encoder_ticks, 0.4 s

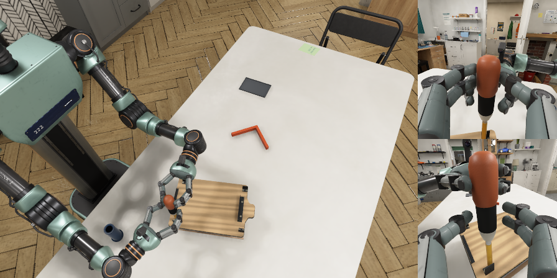R joints 39 5 54 92 -85 2, 645 -52 212, 13 99 -3, 99 -13 2, 43, tips 0 -31 145, 12 30 147, -12 30 146. L joints 35 -6 68 83 -75 12, 643 -39 260, 22 -98 3, -98 -22 -1, 28, tips 0 24 145, 12 -21 146, -12 -21 146. Torso joints 671. Base. Camera 949 -234 1088, -32 46 -83, 86 51 -5
2494,2104,2664,3094,1076,2075,43,0,-31,145,12,30,147,-12,30,146,2441,1981,2824,2997,1191,2186,28,0,24,145,12,-21,146,-12,-21,146,671,0,0,2048

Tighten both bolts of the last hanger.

2457,2104,2738,3088,1116,2115,43,0,-31,145,12,30,147,-12,30,146,2474,1987,2780,3014,1157,2176,13,0,-7,131,12,5,134,-12,6,134,671,0,0,2048
